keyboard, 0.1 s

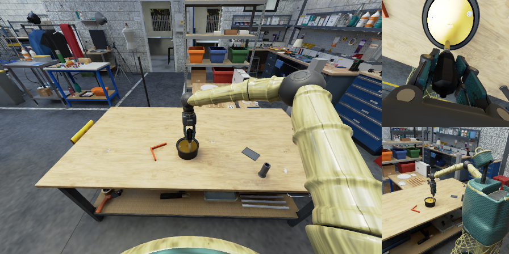R -9 572 649, 2 99 -14, 99 0 13, 34. Base. Camera 798, 0 61 79, 100 0 0

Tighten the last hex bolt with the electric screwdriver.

> r6 x19
